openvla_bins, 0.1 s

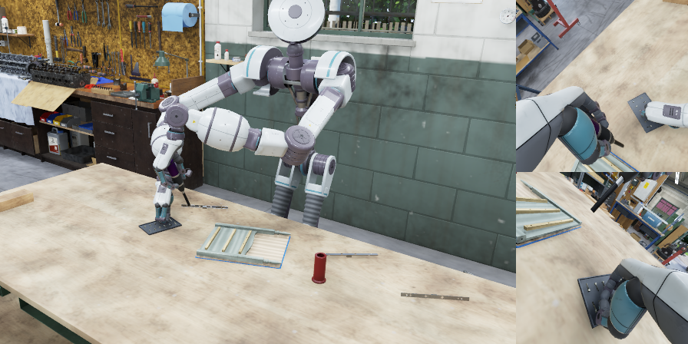R -388 211 1934, -3 94 33, -13 32 -94, 0, tips 24 50 133, 28 66 135, 9 54 86. L -305 32 1721, 31 75 58, 66 -61 44, 23, tips 20 -31 153, 33 -74 154, 7 -75 155. Base. Camera 1608, 3 -94 -33

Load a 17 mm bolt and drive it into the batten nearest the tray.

128 127 128 128 128 128 0 128 128 128 128 128 128 128 128 128 128 128 128 128 128 128 18 128 128 128 128 128 128 128 128 128 128 128 128
